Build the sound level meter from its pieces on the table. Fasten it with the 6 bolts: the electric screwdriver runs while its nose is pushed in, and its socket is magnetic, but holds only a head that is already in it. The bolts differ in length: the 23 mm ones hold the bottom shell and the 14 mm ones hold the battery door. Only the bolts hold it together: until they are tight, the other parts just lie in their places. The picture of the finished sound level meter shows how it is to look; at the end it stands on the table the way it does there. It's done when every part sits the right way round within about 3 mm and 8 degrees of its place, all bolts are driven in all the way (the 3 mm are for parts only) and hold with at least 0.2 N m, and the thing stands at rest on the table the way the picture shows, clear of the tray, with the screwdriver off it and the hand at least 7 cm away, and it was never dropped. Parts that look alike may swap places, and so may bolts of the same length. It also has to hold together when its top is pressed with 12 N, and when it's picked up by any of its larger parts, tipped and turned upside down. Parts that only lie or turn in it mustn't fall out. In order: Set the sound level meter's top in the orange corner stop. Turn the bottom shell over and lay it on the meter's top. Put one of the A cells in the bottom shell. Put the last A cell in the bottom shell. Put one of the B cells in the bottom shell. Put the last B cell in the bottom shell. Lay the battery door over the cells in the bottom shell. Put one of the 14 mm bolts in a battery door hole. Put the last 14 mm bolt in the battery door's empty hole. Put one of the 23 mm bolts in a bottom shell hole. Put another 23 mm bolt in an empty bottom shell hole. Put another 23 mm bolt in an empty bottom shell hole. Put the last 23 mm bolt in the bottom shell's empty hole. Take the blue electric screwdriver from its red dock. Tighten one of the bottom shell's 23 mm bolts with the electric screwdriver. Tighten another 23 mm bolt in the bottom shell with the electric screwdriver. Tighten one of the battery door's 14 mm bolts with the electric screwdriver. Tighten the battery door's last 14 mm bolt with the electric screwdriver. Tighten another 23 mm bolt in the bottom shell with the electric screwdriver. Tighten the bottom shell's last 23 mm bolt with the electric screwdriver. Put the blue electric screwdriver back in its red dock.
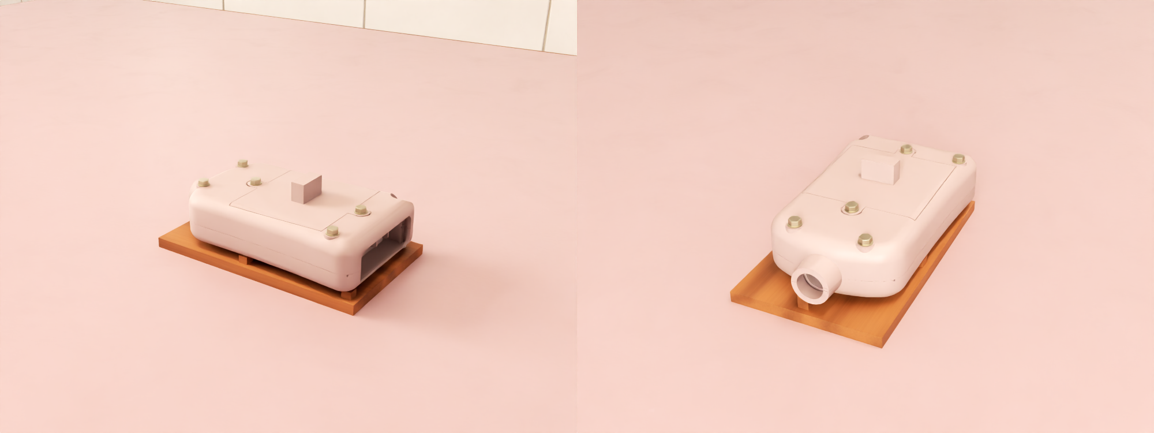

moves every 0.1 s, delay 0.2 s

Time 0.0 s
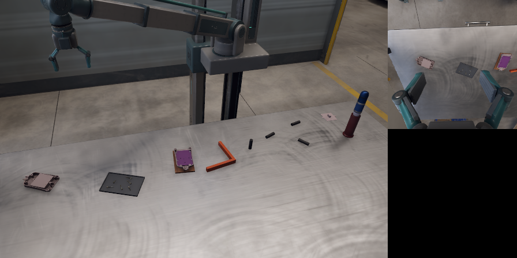C538 R389624497500600501596500526096e404575515

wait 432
R500497500
R500490500
R500482500
R500474500
R500468500e500467500
R500462500e500460500
R500459500e501456501
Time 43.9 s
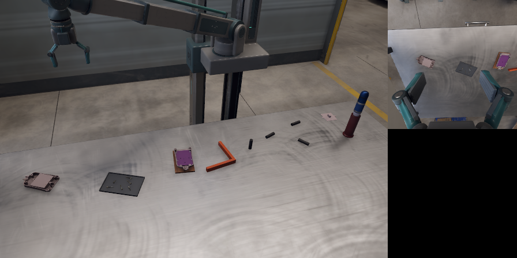C538 R389618497500600501596500526096e404568515

R500460500e501456501
R500462500e501458501
R500466500e501461501
R500471500e501466501
R500478500e501474501
